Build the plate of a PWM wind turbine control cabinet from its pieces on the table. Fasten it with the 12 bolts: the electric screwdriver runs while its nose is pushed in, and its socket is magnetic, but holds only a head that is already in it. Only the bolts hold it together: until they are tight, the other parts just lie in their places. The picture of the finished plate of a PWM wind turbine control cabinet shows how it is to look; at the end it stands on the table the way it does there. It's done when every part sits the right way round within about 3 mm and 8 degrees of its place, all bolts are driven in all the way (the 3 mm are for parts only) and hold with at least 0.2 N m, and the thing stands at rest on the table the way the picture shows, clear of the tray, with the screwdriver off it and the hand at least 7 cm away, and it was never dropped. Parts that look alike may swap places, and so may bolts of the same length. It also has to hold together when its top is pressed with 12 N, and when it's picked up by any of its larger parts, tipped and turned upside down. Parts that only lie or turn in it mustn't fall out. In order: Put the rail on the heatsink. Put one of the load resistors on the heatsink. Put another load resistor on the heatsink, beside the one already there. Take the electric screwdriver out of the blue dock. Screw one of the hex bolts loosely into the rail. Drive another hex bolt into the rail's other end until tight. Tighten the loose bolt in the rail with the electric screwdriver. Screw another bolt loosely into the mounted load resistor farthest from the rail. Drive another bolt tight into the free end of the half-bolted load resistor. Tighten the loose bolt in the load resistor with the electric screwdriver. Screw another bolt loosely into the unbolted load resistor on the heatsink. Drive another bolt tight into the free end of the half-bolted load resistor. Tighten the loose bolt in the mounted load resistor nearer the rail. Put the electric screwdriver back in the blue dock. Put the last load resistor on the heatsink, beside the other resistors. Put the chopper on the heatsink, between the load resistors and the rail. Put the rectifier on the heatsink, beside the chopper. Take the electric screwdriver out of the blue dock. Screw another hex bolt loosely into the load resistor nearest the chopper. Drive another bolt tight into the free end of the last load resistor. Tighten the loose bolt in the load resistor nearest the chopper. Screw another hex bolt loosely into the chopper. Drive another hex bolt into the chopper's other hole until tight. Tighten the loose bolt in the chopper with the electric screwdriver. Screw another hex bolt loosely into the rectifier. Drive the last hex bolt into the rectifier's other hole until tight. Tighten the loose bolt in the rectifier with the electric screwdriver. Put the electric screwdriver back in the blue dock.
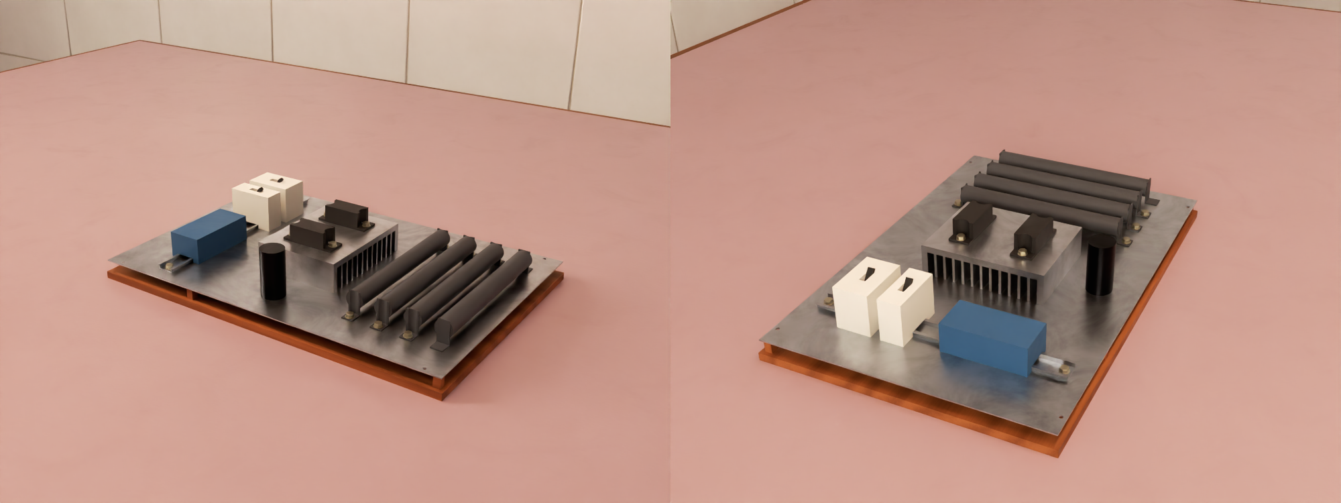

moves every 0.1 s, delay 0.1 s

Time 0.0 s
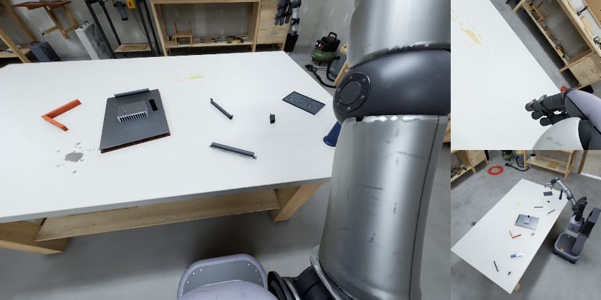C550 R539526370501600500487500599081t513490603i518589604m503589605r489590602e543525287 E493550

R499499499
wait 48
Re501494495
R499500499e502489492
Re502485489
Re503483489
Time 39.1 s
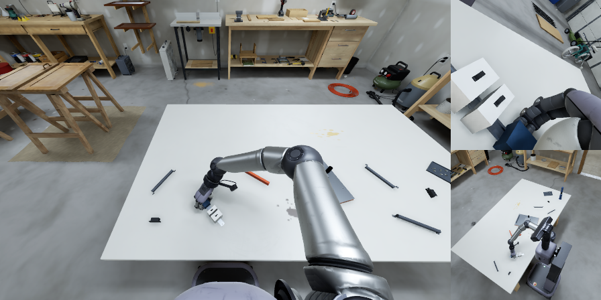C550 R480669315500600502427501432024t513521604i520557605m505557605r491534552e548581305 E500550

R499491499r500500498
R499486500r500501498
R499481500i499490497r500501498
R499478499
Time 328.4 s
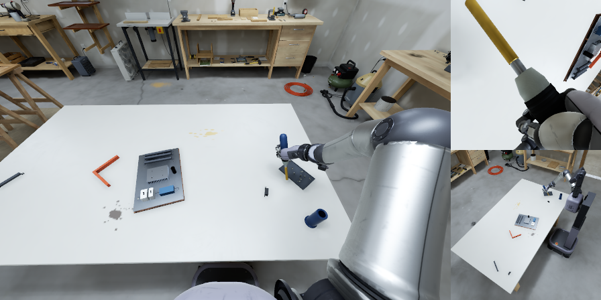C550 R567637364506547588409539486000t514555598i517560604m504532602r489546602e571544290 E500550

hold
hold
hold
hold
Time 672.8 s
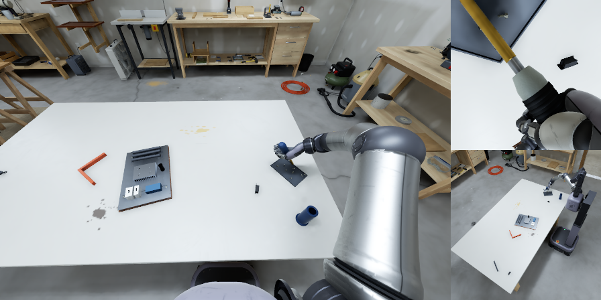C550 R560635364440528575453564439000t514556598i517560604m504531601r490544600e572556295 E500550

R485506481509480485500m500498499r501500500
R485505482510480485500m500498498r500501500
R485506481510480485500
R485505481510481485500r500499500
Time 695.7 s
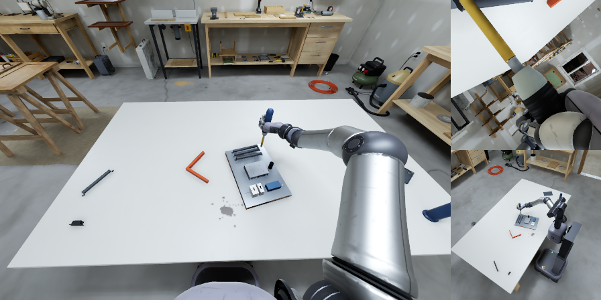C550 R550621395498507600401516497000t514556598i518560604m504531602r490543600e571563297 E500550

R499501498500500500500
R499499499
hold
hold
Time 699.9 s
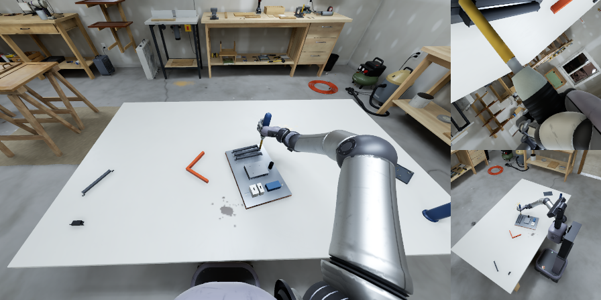C550 R549625395498507600401516497000t514556598i518560604m504531602r490543600e571565298 E500550

R500495500
R499494499
R499495499
hold
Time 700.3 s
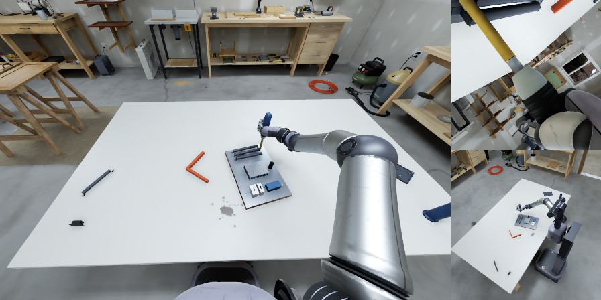C550 R549625395498507600401516497000t514555598i518560604m504531602r490543600e571565298 E500550

hold
R498498499
R498499499
R498500499
R499501499
R499501499
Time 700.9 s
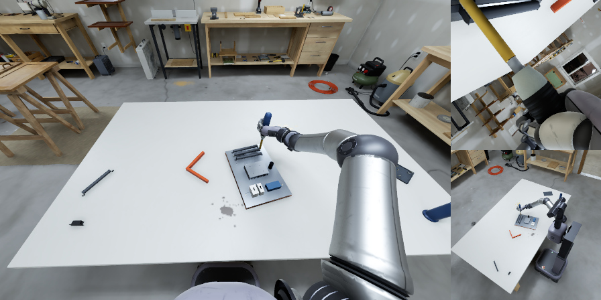C550 R549625395498507600401516497000t514556598i518560604m504531602r490543600e571565298 E500550

Rm500498498
hold
hold
Rm500499500
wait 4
R499499499
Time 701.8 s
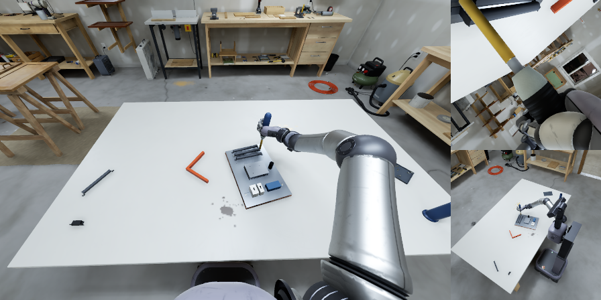C550 R549625395498507600401516497000t514555598i518560604m504531601r490543600e571566298 E500550

R499498499
R499497499
R499496499
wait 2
R499496499
hold
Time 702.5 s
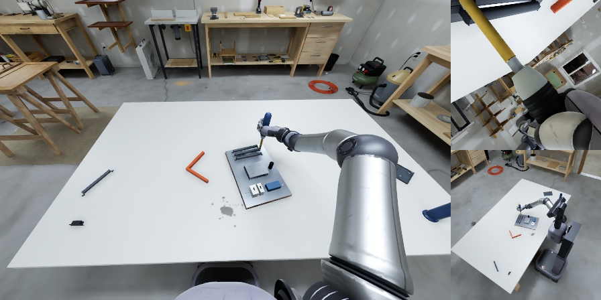C550 R549625395498507600401516497000t514556598i518560604m504531601r490543600e571565298 E500550

R500498498
R500499498
R499500498
R499501498
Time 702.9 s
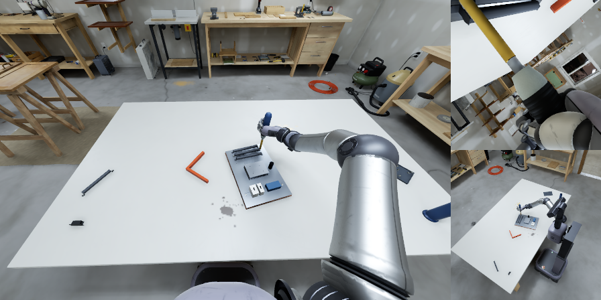C550 R549624395498507600401516497000t514556598i518560604m504531601r490543600e571565297 E500550

hold
R499500499
hold
R499499499
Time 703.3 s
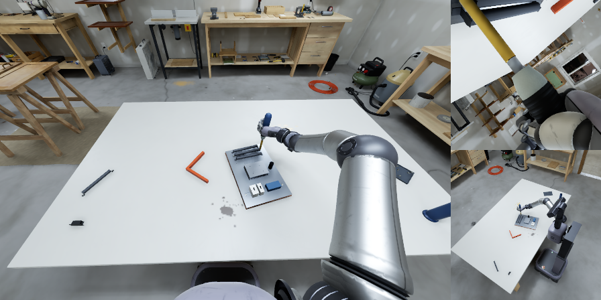C550 R549625395498507600401516497000t514556598i518560604m504531601r490543600e571565298 E500550

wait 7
Ri500493499
hold
hold
hold
R499499499
hold
R499500498
hold
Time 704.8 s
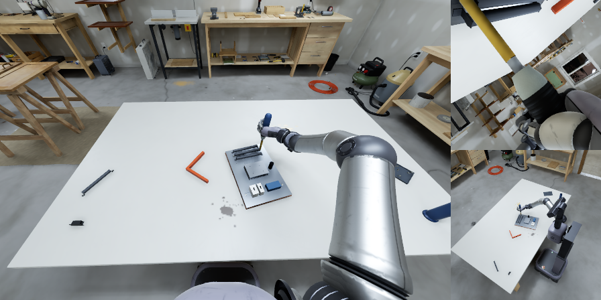C550 R549626395498507600401516497000t514556598i518560605m504531601r490543600e571566298 E500550

hold
hold
hold
hold
hold
hold
Rr500499499
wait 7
Rr500501500
R499499498
hold
R499500498
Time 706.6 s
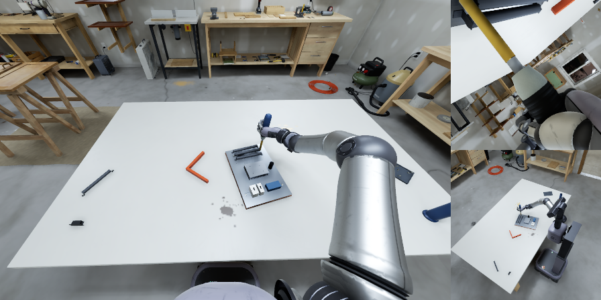C550 R549626394498507600401516497000t514556598i518560605m504531601r490543599e571566298 E500550

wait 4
Rm500498498
hold
hold
Rm500499500
Rt501511493i499492498
Rr500500501
hold
Rt501510494m500498499
Rr500499499
Rr500498499
R500499499
Rr500500501
hold
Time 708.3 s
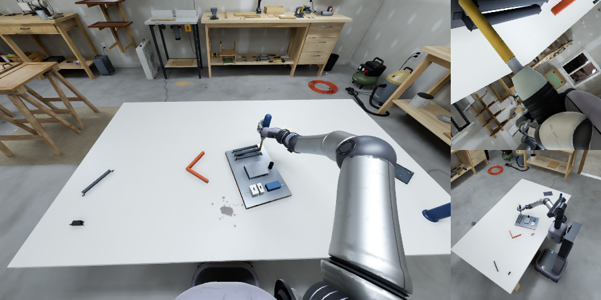C550 R549626394498507600401516497000t514556598i518560604m504531601r490543600e571566298 E500550

hold
R499498499r500501500
Rt502511494
R498497499
Rt502511493i499493499r500498499
R497497499t502514491
R497497498
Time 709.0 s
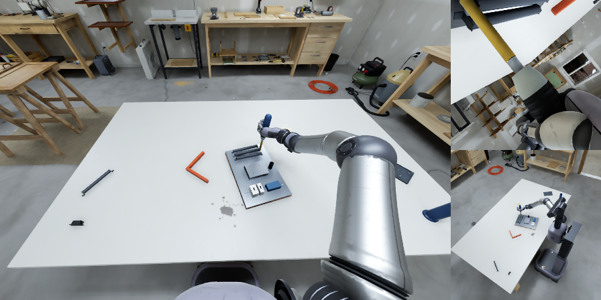C550 R549626394498507600401516497000t514554599i518560604m504531601r490544600e571566298 E500550

Rt502511493
hold
R499498499
Ri500491498
hold
Rt501510494
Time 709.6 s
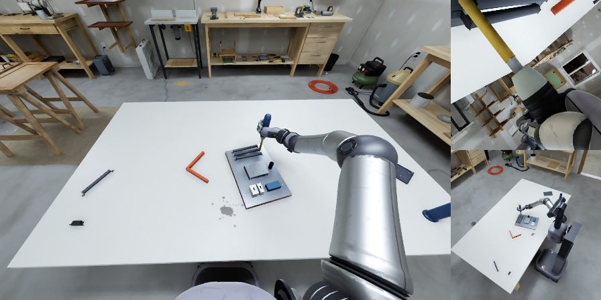C550 R549626394498507600401516497000t514556598i518560604m504531601r490543600e571565298 E500550

Ri499492499
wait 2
Rt502511493
Ri500492498
Rr500500501
hold
Rt501510494r500501500
Rr500502500
R499499499
Rr500498499
R499500499m500499499
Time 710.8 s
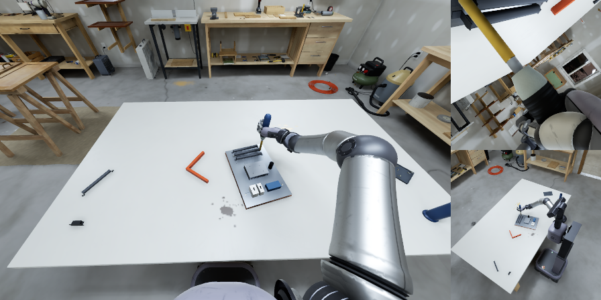C550 R549626394498507600401516497000t514555598i518560604m504531601r490545601e571566298 E500550

R499500499
Rr500499500
R500500499t502511493
hold
